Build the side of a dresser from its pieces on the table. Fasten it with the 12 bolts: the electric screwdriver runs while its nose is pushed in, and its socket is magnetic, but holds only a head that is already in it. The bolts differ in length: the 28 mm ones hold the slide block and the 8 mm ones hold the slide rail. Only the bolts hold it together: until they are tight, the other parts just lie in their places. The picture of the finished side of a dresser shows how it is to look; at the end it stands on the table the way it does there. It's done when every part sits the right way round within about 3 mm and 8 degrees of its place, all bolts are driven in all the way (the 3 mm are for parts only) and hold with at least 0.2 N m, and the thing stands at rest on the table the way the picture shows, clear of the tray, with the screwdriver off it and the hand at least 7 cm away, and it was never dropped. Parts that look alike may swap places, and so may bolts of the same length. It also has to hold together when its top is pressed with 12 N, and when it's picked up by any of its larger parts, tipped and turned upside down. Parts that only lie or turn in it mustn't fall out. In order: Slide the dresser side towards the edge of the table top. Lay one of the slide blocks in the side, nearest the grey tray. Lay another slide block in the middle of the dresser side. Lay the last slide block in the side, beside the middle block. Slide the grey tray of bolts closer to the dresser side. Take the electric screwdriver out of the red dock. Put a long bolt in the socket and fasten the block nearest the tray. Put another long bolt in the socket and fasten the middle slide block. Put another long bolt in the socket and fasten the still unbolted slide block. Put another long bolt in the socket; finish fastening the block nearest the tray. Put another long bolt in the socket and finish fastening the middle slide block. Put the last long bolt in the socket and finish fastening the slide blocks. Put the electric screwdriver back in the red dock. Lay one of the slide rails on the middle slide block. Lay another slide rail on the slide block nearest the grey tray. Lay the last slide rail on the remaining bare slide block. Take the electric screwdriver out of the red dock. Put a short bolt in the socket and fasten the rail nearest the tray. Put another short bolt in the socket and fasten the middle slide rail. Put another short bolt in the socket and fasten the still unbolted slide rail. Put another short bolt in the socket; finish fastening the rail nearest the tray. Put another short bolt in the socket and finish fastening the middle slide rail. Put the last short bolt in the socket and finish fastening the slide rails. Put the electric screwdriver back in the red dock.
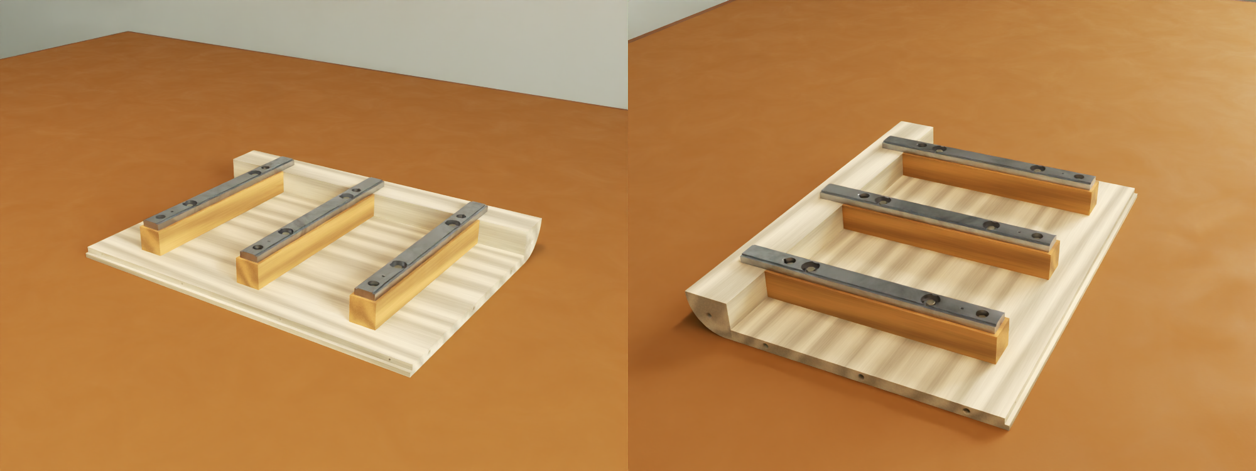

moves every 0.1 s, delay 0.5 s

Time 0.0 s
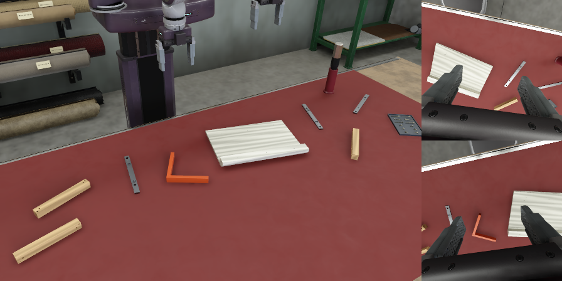C535 R474624535500600500588500547094e451504553 L552605581500600500588500548094e520492607

R499499501 L499499501
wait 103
R499498500
R499493500
R499489500
R499492500
hold
hold
hold
hold
R499501501 L498501501
R499505501e500506500 L498505501e500506500
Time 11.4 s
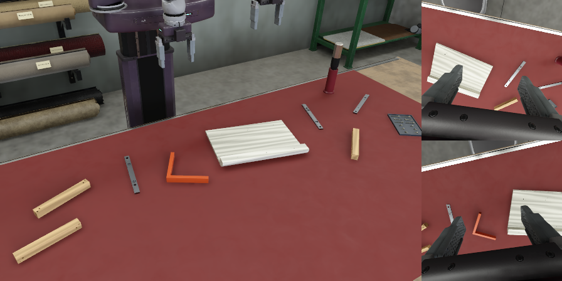C535 R474621535500600500588500547094e449502554 L552605581500600500588500548094e520492607

R499511501e499512501 L499510500e499512500
R499516500e499517501 L499515500e499517501
R499519500e499520500 L499520501e499521501
R498523501e499524500 L499524501e499525501
R498527501e499528500 L499527501e499528500
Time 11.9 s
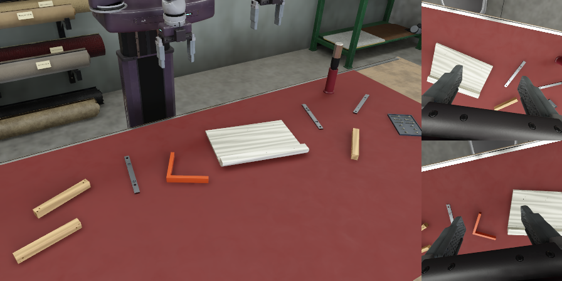C535 R474622535500600500588500547094e449503554 L552606581500600500588500548094e520493607

R499531501e500532500 L498530501e499531500
R499533500e500534500 L498532501e499534500
R499534501e499535501 L499534500e499535501
R499535501e499536501 L499535500e499536501
R499535500e499536501 L499535501e499536501
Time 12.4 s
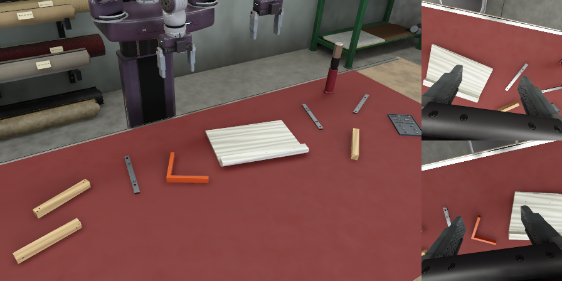C535 R474633535500600500588500547094e449515554 L552617581500600500588500548094e520506607

R499535500e499535500 L499534501e499535501
R499533501e499534501 L499533501e499534501
R499531501e499531501 L499531500e499532501
R499528501e499528500 L499528500e499529500
R499525500e499525500 L499524501e499525500
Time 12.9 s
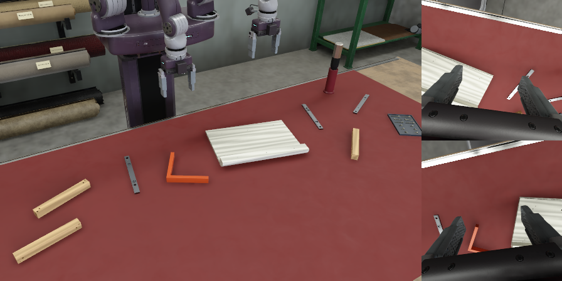C535 R474652535500600500588500547094e449535554 L552636581499600501588500548094e520525607

R499520500e499521500 L499520501e499521501
R499516501 L499516500e499517500
R499511501 L499511500
R499507500 L499506501
hold
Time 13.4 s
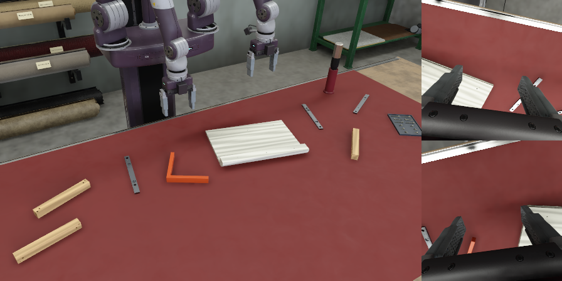C535 R474670535500600500588500547094e449552554 L552653581499600501588500548094e520542607

hold
R499499501
hold
hold
L499500500
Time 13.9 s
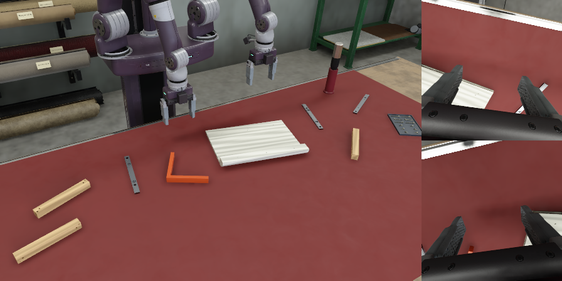C535 R474677534500600500588500547094e450557553 L552660581500600500588500548094e520547607

L499500490499501499500
L499501476498502499500
L499503463496503499500
L499504454495503499500
L499505451494504498500
L499506451494504498500
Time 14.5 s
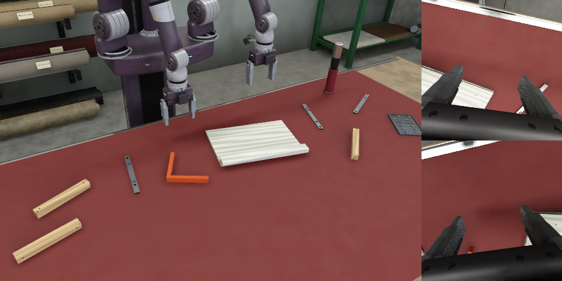C535 R474677535500600500588500547094e449557553 L552660581500600500588500547094e520547606

L500507450494504498500
L500507447494504498500
L500507447494504498500
L499505448493504498500
L499504448493504498500
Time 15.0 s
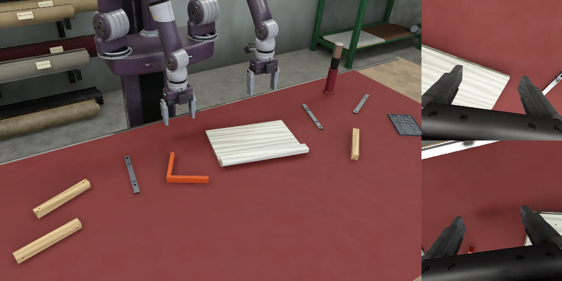C535 R474677534500600500588500547094e450557554 L552663558502600493591501542094e522553594

L501504447494504497500
L502504447494504497500
L500505448494504497500
L499505451494504498500
L499505453494504498500
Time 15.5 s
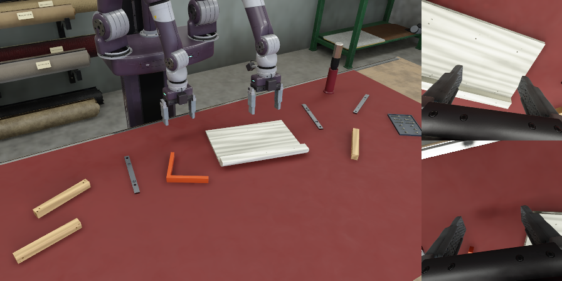C535 R474677534500600500588500547094e449557554 L552667530504599484594502535094e523562580

L499502462495503498500
L499500474496502498500
L499498486
L499498495
hold
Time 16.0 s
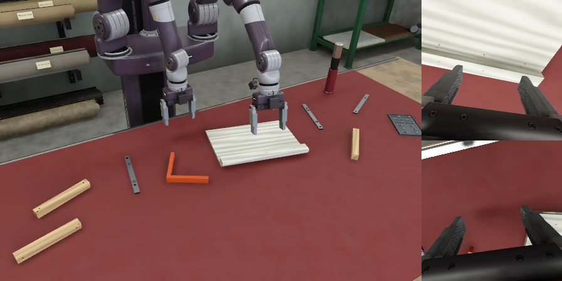C535 R474677534500600500588500547094e449557554 L552671500507596474596501528094e523576567

hold
hold
hold
hold
hold
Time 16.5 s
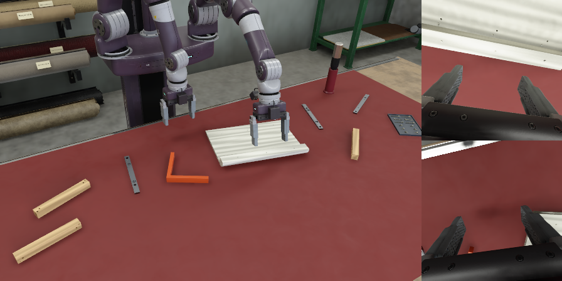C535 R474677535500600500588500547094e449557554 L551671492508595471597500526094e523580564

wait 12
L500501499
L500509492
L501517485
L501521485499500500500
L500522489
L499522494
L499521499499500499500
L499518501
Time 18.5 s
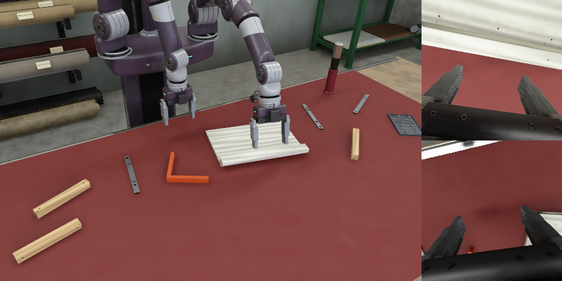C535 R474677535500600500588500547094e449557554 L552675489508595471597500526094e523585561

L499515501
L500508500
hold
hold
hold
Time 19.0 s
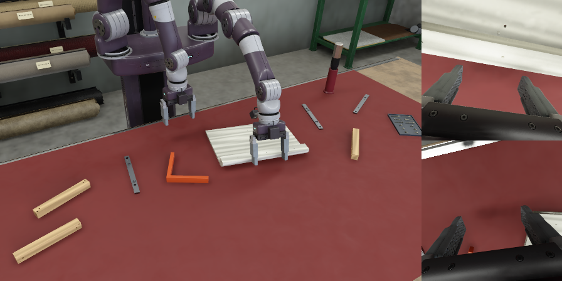C535 R474677535500600500588500547094e449557554 L552687486508595471597500526094e524596558

hold
L500499502
L501499503500500501500
L500498506501499501500
L499498509501498500500
L498499509501498500500
L498500509501498500500
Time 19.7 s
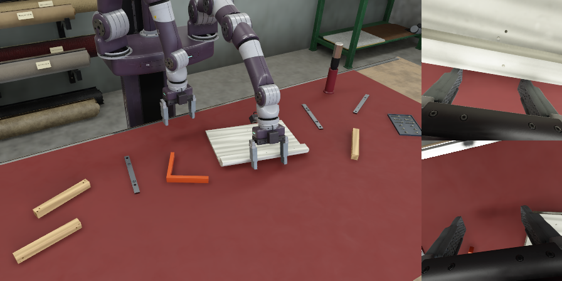C535 R474677534500600500588500547094e449557554 L552689485508595470597500526094e524598558

L496501518502494501500
L494501530504490502500
L492502536505488502500
L490503536505487502500
L491502529504490502500
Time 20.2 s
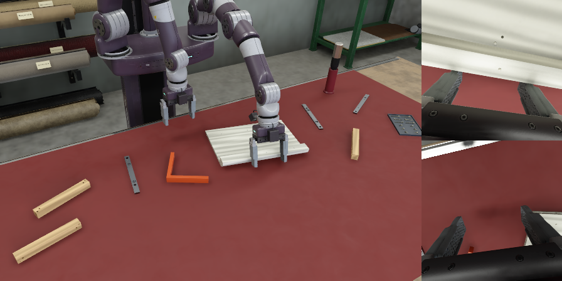C535 R474677534500600500588500547094e449557554 L552689488508595471596500528094e524595559

L492502521504493503500
L495502513503495502500
hold
hold
hold
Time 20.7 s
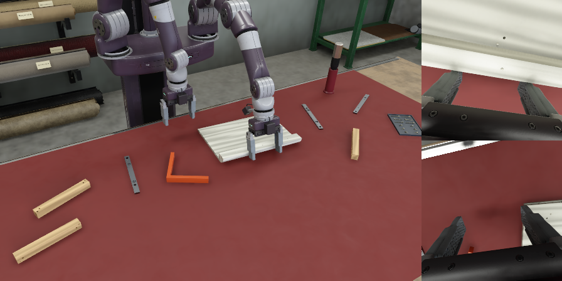C535 R474677534500600500588500547094e449557554 L549689502511597477590500544094e522586563

hold
L498498503
L498488503
L498475505
L496462510500499500500
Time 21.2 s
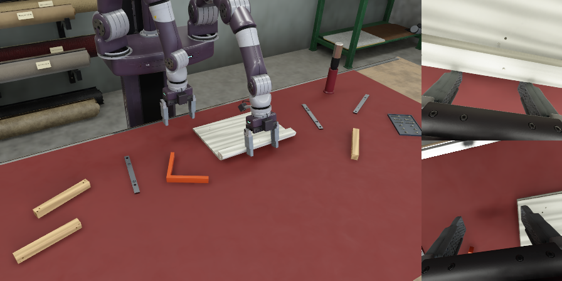C535 R474677534500600500588500547094e449557554 L548689505511597480588500548094e522585564

L494458514
L493458513
L494463511
L495473508
L497483506
L498492503
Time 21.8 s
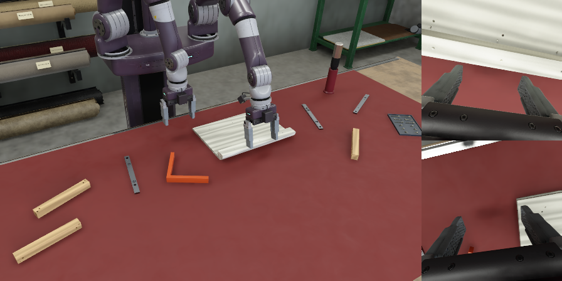C535 R474677535500600500588500547094e449557554 L547677509511598481587500549094e520572569

L499497502
hold
hold
hold
hold
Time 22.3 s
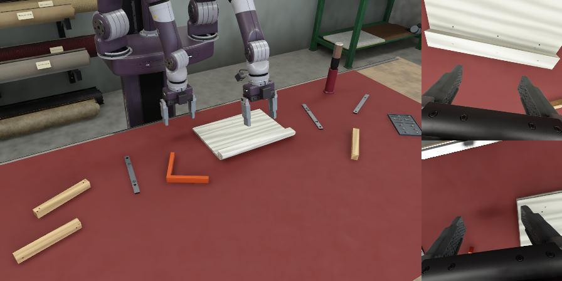C535 R474677535500600500588500547094e449557553 L545662513511598481587500549094e517563574

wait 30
B500495500
B499482500
B499467500
B498455499
B498449499
B498450499
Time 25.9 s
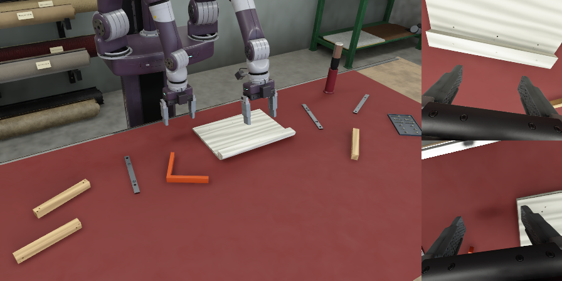C535 R474677534500600500588500547094e449557553 L545662513510598481587500549094e517563574

B498458499
L503500502 B499471500
B500487500
hold
hold
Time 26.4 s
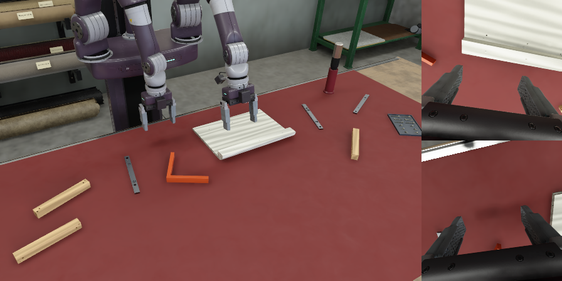C535 R452677524500600500588500547094e428557543 L522662502511598481587500548094e496563563

hold
hold
hold
hold
hold
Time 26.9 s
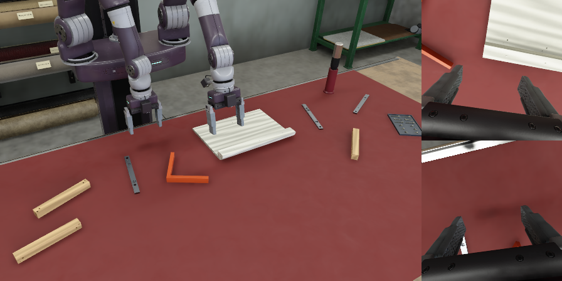C535 R446677521500600500588500547094e421557540 L517662499510598481587500549094e489563560

hold
hold
hold
R498499499500501500500
R493497489498506502500
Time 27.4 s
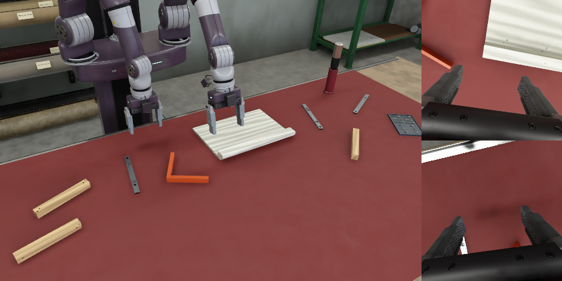C535 R446677520500600500588500547094e421557540 L516662499510598481587500548094e489563560

R486494477496511503500
R479490466494516504500
R474487458492520505500
R472487455491522506500
R472488455491523505500
R473490455490522505500
